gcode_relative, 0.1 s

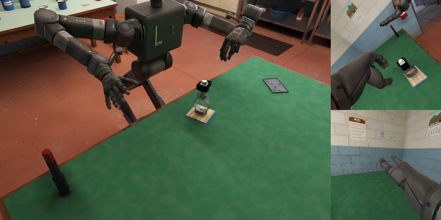R 397 -445 286, 73 29 -61, 65 -56 52, 48, tips 68 88 87, 34 146 93, 6 155 101, -23 147 95, -49 124 82. L 445 54 300, 6 -27 -96, -10 96 -28, 36, tips 15 -21 125, 24 -72 125, 6 -72 125, -10 -40 66, -21 -39 60. Base. Camera 1007 -841 835, -57 52 -64, 67 74 0

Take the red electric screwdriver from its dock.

T1 G91 G1 X-12.4 Y-17.9 Z0.3 A2.4 B0.3 C-0.4 S48.3
T2 G91 G1 X4.1 Y13.9 Z-0.6 A-2.7 B0.6 C4.3 S35.5
